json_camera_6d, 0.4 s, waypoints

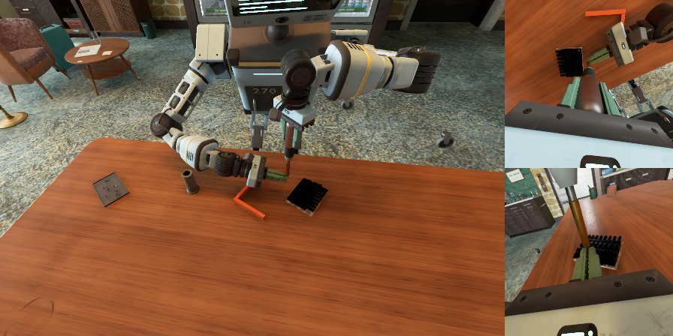R 110 34 826, 97 23 0, -17 74 -65, 3. L 112 -84 691, 4 67 74, -61 -57 55, 34. Base. Camera 717, -5 -67 -74
{"right": {"position": [0.110, 0.034, 0.826], "rotation": [0.149, -0.634, -0.759, -0.173, 0.739, -0.651], "gripper": 0.003}, "left": {"position": [0.112, -0.084, 0.691], "rotation": [-0.794, 0.476, -0.379, -0.607, -0.573, 0.551], "gripper": 0.034}, "base": [0.000, 0.000, 0.000]}

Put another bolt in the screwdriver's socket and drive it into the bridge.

{"right": {"position": [0.110, 0.034, 0.826], "rotation": [0.151, -0.630, -0.762, -0.173, 0.742, -0.648], "gripper": 0.018}, "left": {"position": [0.112, -0.086, 0.689], "rotation": [-0.793, 0.481, -0.374, -0.607, -0.574, 0.550], "gripper": 0.000}, "base": [0.000, 0.000, 0.000]}
